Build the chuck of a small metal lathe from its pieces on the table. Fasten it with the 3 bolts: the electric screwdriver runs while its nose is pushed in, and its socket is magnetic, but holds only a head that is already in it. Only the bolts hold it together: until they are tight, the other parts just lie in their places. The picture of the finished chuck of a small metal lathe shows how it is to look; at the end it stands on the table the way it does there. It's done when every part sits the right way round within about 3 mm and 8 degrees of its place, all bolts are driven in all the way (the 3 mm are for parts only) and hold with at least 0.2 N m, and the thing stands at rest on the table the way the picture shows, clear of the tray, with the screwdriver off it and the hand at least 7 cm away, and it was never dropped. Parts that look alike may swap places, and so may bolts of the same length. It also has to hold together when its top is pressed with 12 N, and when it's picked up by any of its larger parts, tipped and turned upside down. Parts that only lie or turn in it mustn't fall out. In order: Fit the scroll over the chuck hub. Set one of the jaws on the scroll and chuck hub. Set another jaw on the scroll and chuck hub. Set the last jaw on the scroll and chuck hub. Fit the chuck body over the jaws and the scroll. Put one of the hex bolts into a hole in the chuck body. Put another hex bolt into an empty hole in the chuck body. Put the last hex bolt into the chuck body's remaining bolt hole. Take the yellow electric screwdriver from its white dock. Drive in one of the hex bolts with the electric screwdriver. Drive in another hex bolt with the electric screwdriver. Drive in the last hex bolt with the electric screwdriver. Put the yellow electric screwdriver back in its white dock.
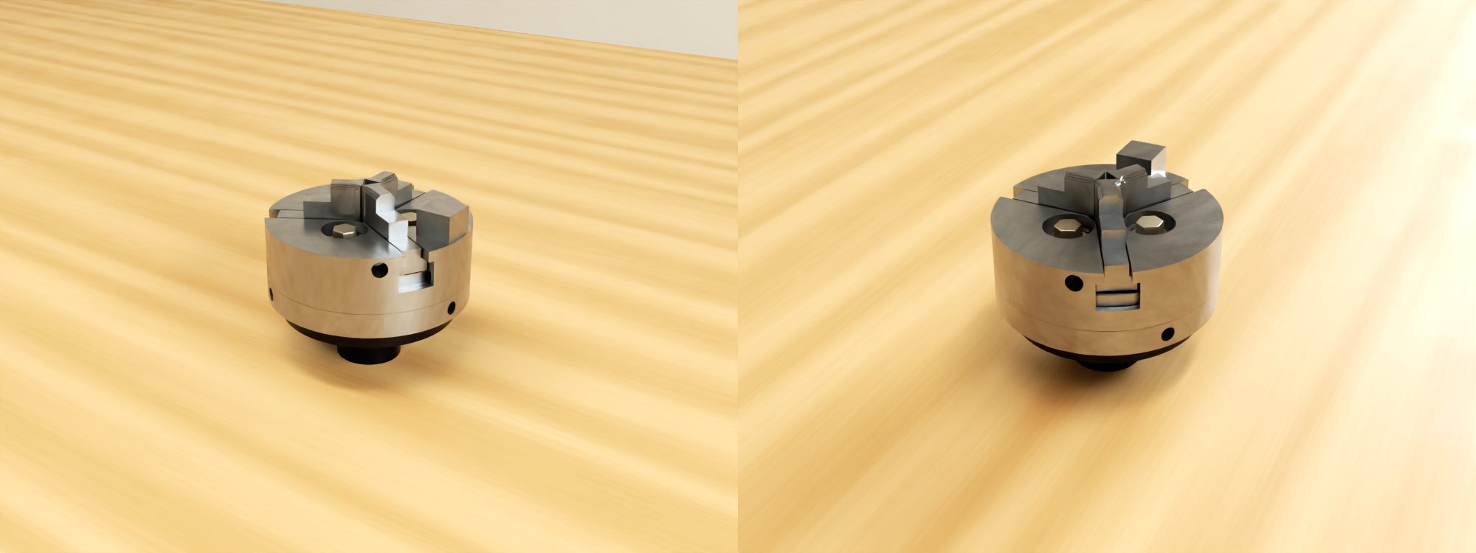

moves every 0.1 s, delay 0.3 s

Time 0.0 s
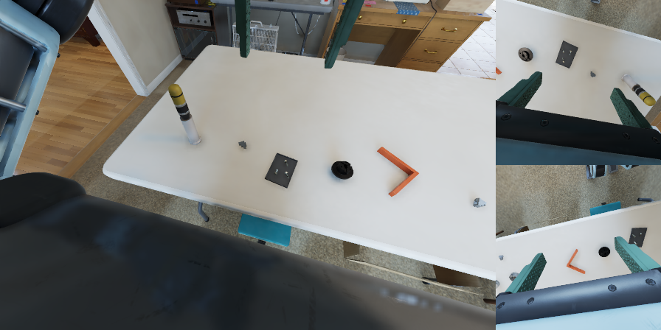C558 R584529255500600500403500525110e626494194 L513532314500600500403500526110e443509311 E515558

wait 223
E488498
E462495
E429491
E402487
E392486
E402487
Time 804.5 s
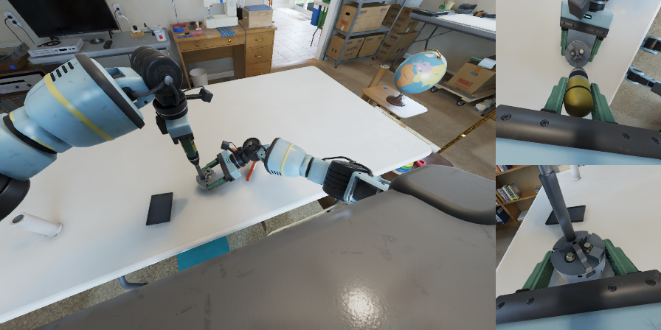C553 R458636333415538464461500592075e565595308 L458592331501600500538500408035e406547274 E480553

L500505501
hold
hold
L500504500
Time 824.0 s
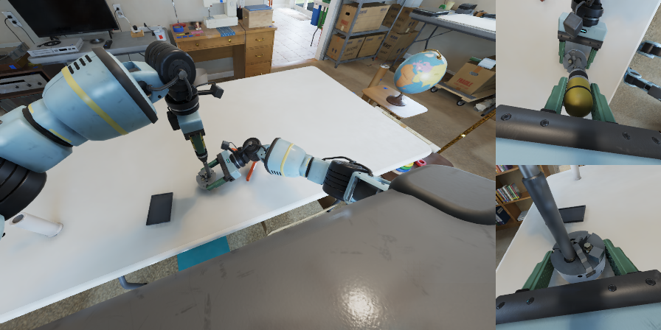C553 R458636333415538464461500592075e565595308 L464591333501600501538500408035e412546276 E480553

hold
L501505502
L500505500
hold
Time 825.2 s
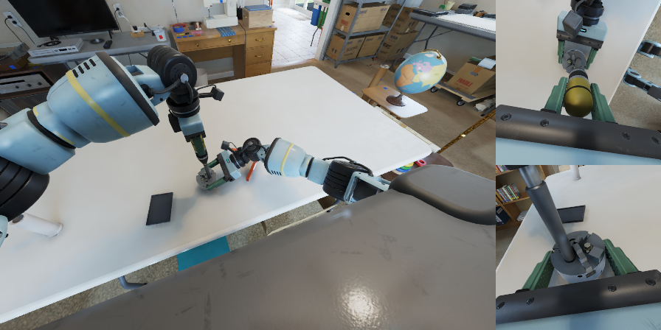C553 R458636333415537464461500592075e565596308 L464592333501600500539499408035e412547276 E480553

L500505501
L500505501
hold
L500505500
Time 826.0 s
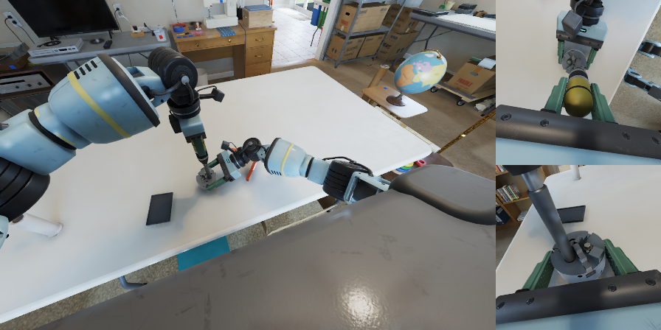C553 R458636333415537464461500592075e565596308 L464593333501600500539500408035e412547276 E480553

L500505501
hold
L500505500
hold
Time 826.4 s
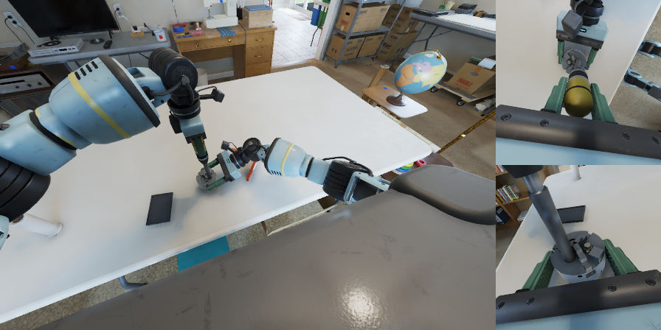C553 R458636333415537464461500592075e565595308 L464593333501600499539499408035e412547276 E480553

L500505501
hold
L500505501
L500505500
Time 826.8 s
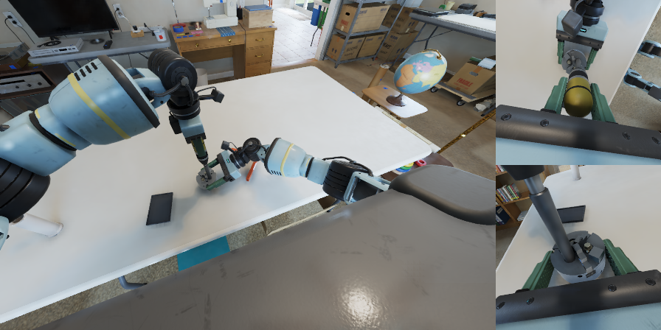C553 R458636333415538464461500592075e565595308 L464593333501600500539499408035e412548276 E480553

L500505501
L500505501
hold
hold
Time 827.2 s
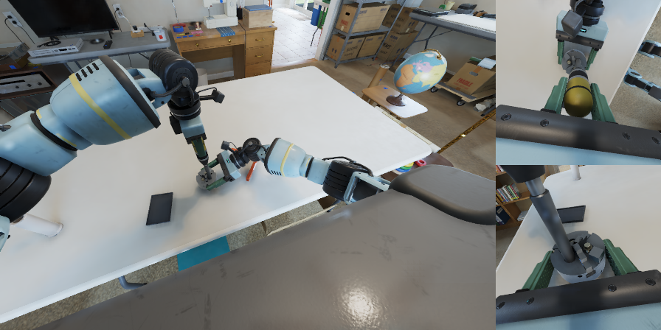C553 R458636333415537464461500592075e565595308 L464594333501600500539499408035e412548276 E480553

L500505501
hold
hold
hold
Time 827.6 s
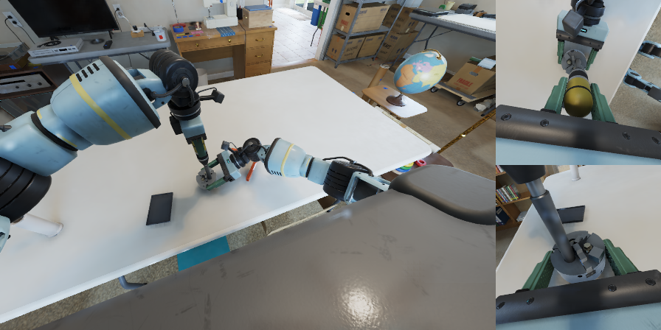C553 R458636333414537464461500592075e565596308 L464594333501600500539500408035e412548276 E480553

hold
R500500500500500500500 L500505501
hold
hold
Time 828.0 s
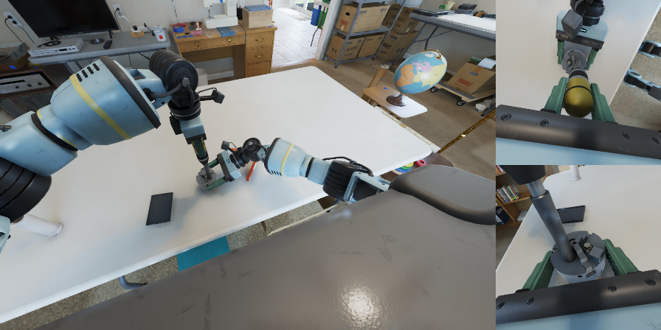C553 R458636333415537464461500592075e565596308 L464594333501600500539499408035e412548276 E480553

hold
hold
hold
hold
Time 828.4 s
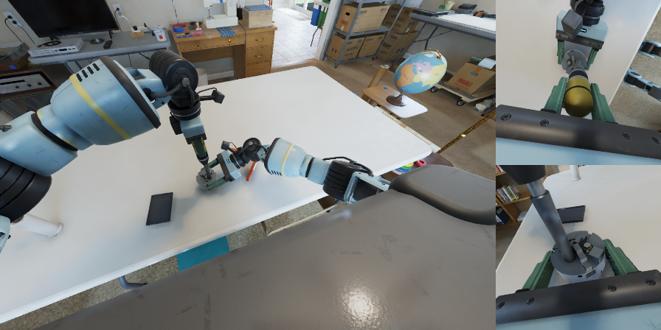C553 R458636333415537464461500592075e565596308 L464594333501600500538499408035e412548276 E480553

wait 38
L500503501
L500499501
L501494501
L501489501
L500484501
L499482501
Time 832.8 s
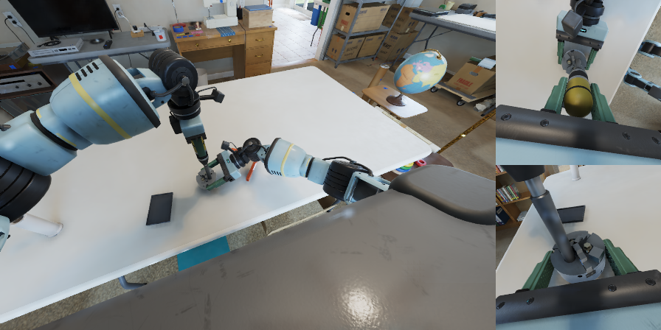C553 R458636333415538464461500592075e565595308 L464593333501600500538499408035e412547276 E480553

L498485501
L495489505
L492496509
L491499509
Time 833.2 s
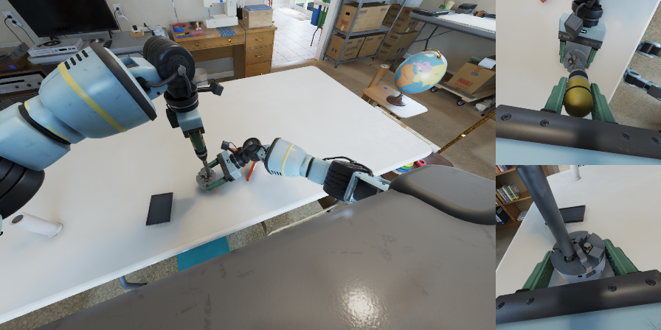C553 R458636333415538464461500592075e565595308 L464587333501600501538500408035e412544276 E480553

L493499507
L496498504
hold
hold
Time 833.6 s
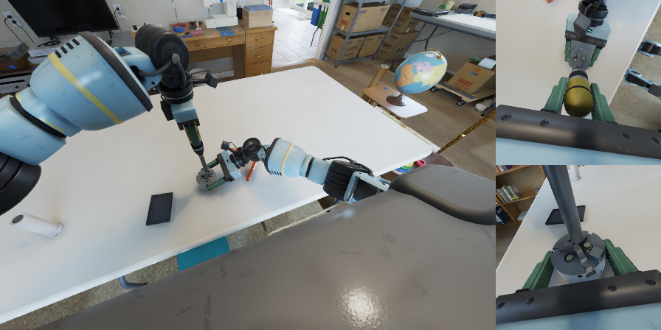C553 R458636333415538464461500592075e565595308 L461585336501600500538500408035e413543276 E480553

hold
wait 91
L499501500
L497504500
L497506500
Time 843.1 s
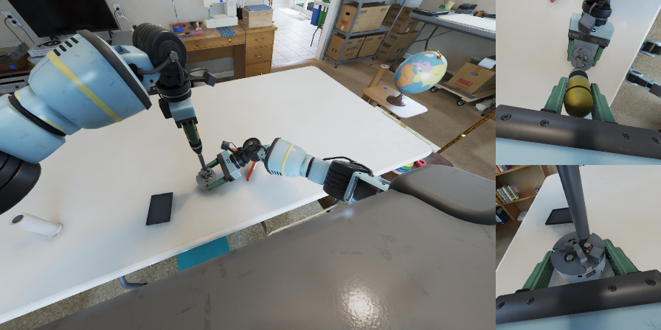C553 R458636333415538464461500592075e565595308 L460585337501600501538500408035e413543277 E480553

L499505500
L501505500
L501506500
L500506500
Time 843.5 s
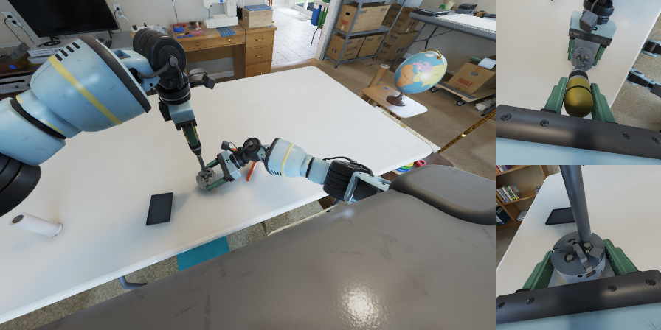C553 R458636333415538464461500592075e565595308 L459587337501600501538500408035e412544276 E480553

L500505500
L500505500
L500505500
L500506500
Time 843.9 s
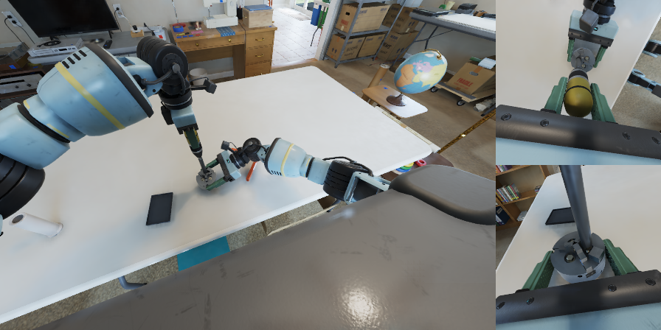C553 R458636333415538464461500592075e565595308 L459590337501600501538500408035e412545276 E480553

L500505500
hold
L498505499
L499505500
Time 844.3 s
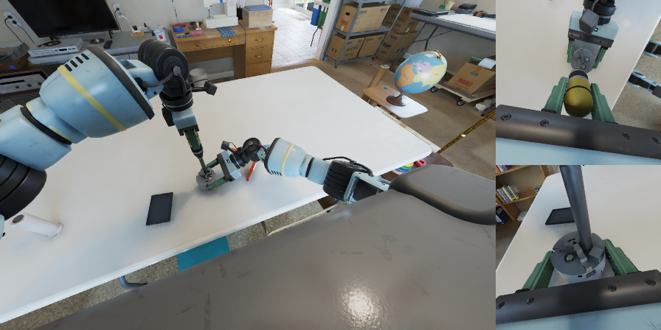C553 R458636333415538464461500592075e565595308 L460591338502600501538500408035e412546276 E480553

hold
L500504500
hold
L500504500
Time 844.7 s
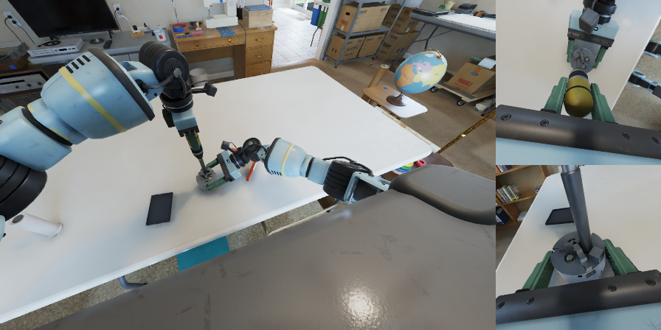C553 R458636333415538464461500592075e565595308 L460592337501600501538500408035e412546276 E480553

L499505500
hold
hold
L500505500
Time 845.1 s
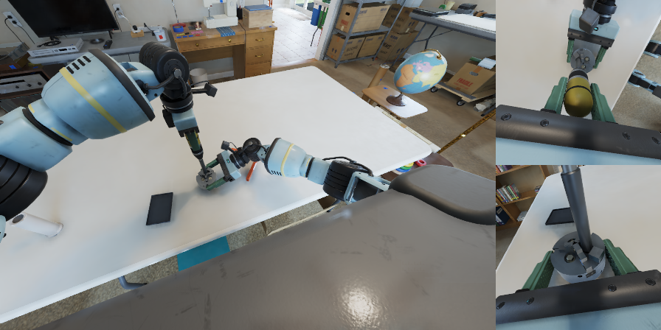C553 R458636333415538464461500592075e565596308 L460592337501600501538500408035e412546276 E480553

hold
L500505500
hold
L500505500
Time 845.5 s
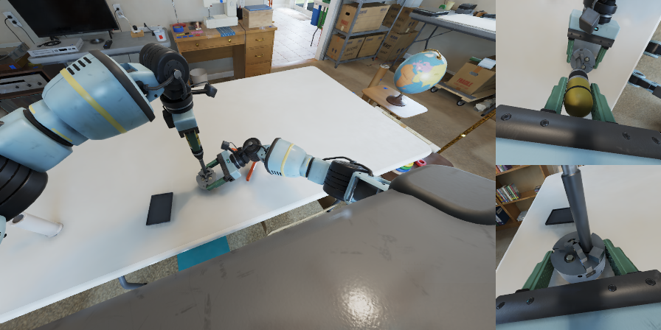C553 R458636333415538464461500592075e565596308 L460592337501600501539500408035e412547276 E480553

L500505500
L500505500
hold
L499506500
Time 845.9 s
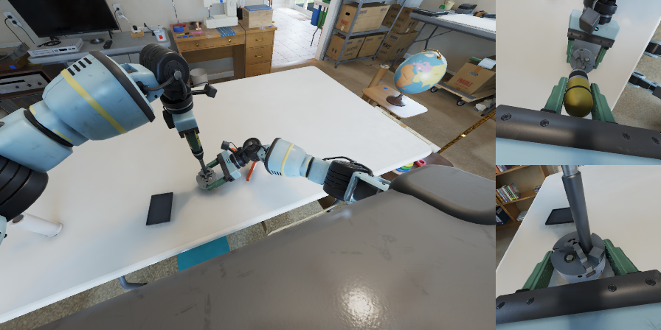C553 R458636333415538464461500592075e565595308 L460593337502600501539500408035e412547276 E480553

hold
hold
hold
hold
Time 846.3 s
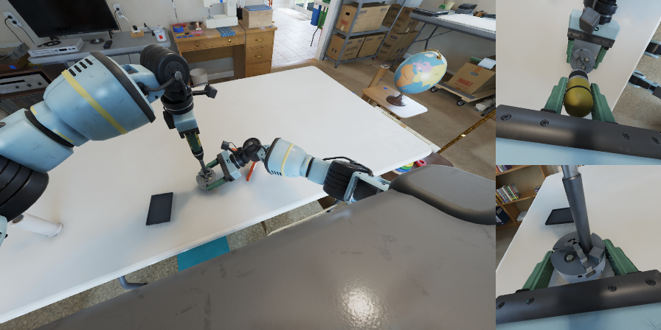C553 R458636333415538464461500592075e565595308 L460593337502600501539500408035e412547276 E480553

L499505500
L500506500
hold
hold
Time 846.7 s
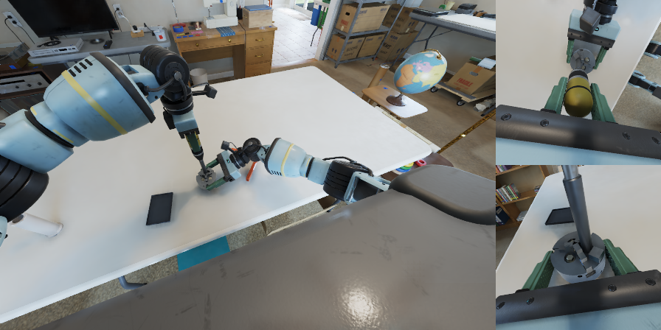C553 R458636333415538464461500592075e565596308 L460593337502600501539500408035e412547276 E480553

hold
L499506500
hold
hold
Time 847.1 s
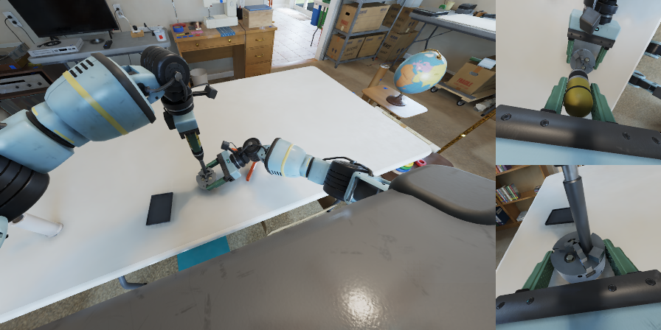C553 R458636333414538464462500592075e565596308 L460594337502600501539500408035e412547276 E480553

hold
hold
hold
hold
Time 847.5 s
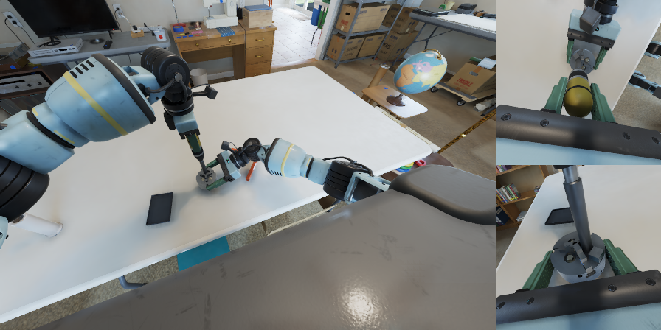C553 R458636333414538465462500593075e565596308 L460594337502600501539500408035e412547276 E480553

hold
hold
Le500498500
hold
L499506500
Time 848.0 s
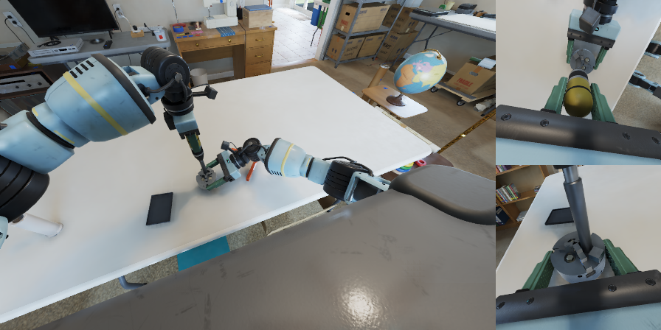C553 R458636333414538464462500592075e565595308 L460594337502600501538500408035e412547276 E480553

hold
hold
hold
hold
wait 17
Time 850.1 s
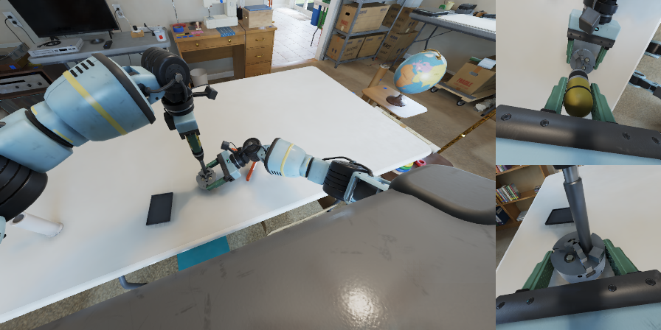C553 R458636333415538464461500592075e565596308 L460594337502600501538500408035e412547276 E480553

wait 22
L500504500
L500501500
L499496500
L499491500
L499484500
L500475500
L501476500
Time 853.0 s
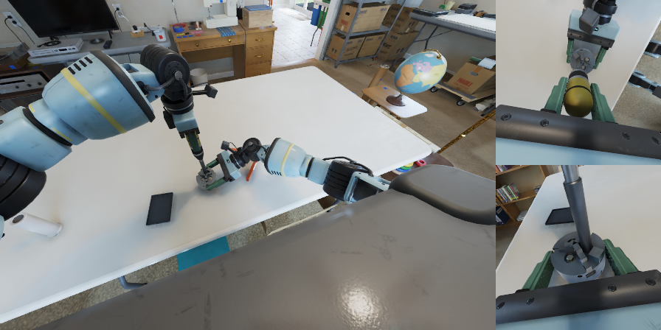C553 R458636333415538464461500592075e565595308 L460593337502600501538500408035e412546276 E480553

L501481500
L500488500
hold
L500499500
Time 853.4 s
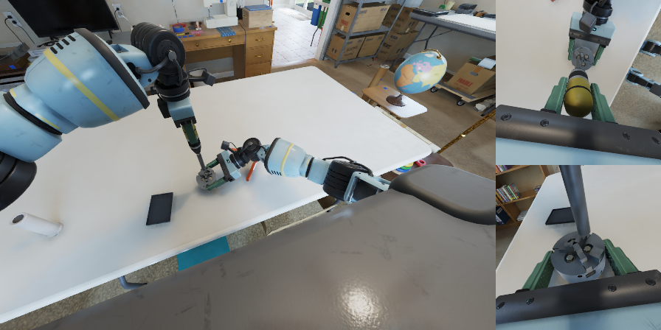C553 R458636333415538464461500592075e565595308 L460583337501600501538500408035e413541276 E480553

hold
hold
L500499500
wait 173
L500496500
L500488500
L498479500
L492472500
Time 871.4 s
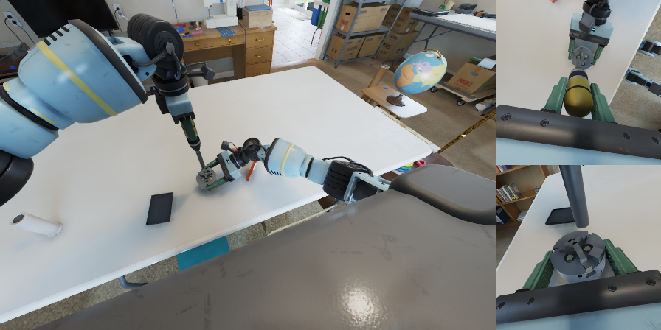C553 R458636333415538464461500592075e565595308 L460582337501600501538500408035e413540277 E480553

R501499501500500500524 L483472500
R506496503 L469481501e484484491
R512491505 L457493500
R518485507 L451498500
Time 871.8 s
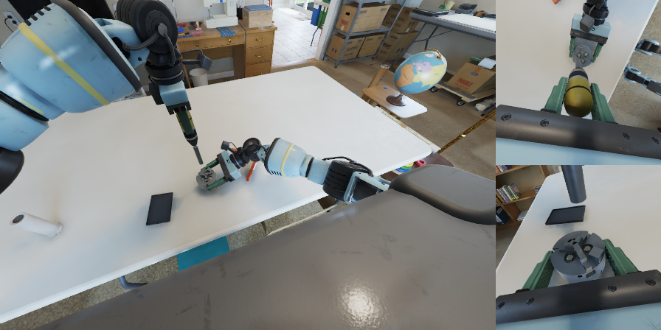C553 R458636333415538464461500592076e565595308 L457573338501600501538500408035e412534276 E480553

R523480509 L451499500
R526477510501500498500 L451498500
R526475510502500495500e525478510 L452498500
R525471510503500491500 L453498500
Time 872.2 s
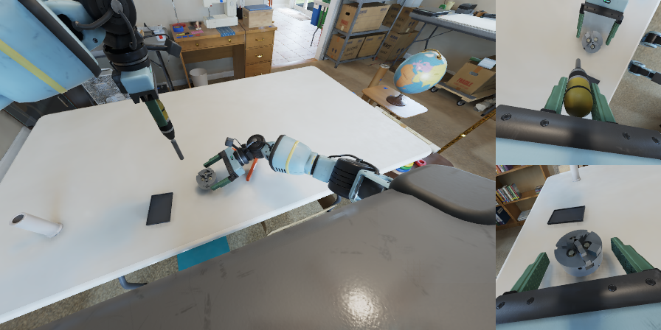C553 R465631335415538464461500592099e573593309 L439570338501600501538500408035e402532270 E480553

R524468511505499488500 L453498500
R524465511507499484500 L452498500
R523463511508500481500 L451498500500500501500
R522465509507500481500 L453499498
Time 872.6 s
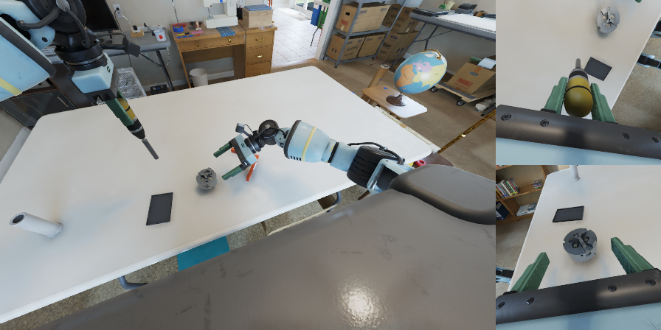C553 R476619340419548466462500592099e583581314 L418569338501600501538500408035e394533265 E480553

R519471507506500484500 L455499495
R513480505505500489500 L457499489
R507488502503500494500 L459499484
L460499478
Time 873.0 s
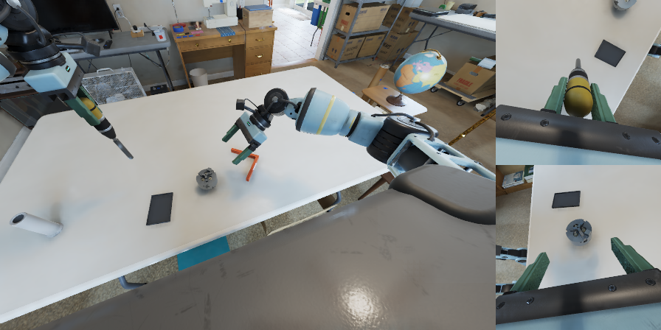C553 R485604344435571473462500592099e587564320 L397569337501600500538500408035e390532261 E480553

R501499500500499499500 L462499473
R500500500 L464500468
L465500466499500500500
L466499466e479499469
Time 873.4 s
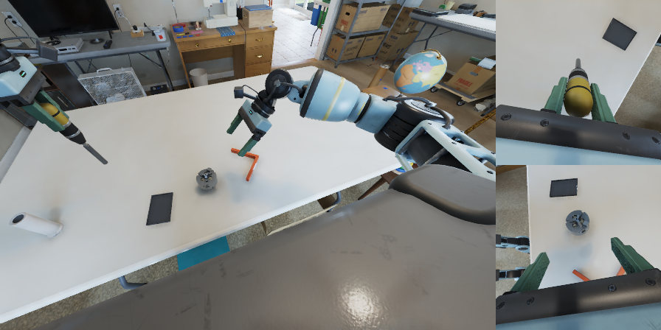C553 R488600345441577476462500592099e588561320 L379569329501600501538500408035e381533252 E480553

Re501498500 L467498467
L466499466e484502470
L465496467
L466506465
